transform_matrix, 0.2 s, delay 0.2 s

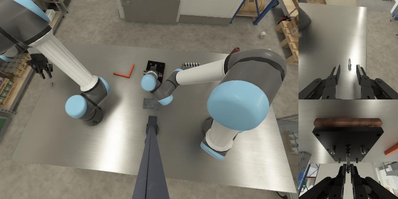R 388 22 106, 71 -6 -70, 9 100 0, 11. L 302 800 78, -69 -15 -71, -20 98 -1, 40. Camera -104 6 838, 36 4 -93, 10 -100 0
right matrix: -0.697 0.090 0.712 0.388 0.066 0.996 -0.061 0.022 -0.714 0.004 -0.700 0.106; gripper: 0.011
left matrix: -0.696 -0.196 -0.691 0.302 -0.132 0.981 -0.146 0.800 0.706 -0.011 -0.708 0.078; gripper: 0.040

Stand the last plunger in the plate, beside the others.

right matrix: -0.691 0.090 0.718 0.388 0.067 0.996 -0.061 0.022 -0.720 0.006 -0.694 0.106; gripper: 0.000
left matrix: -0.698 -0.191 -0.690 0.303 -0.132 0.982 -0.138 0.802 0.704 -0.005 -0.710 0.065
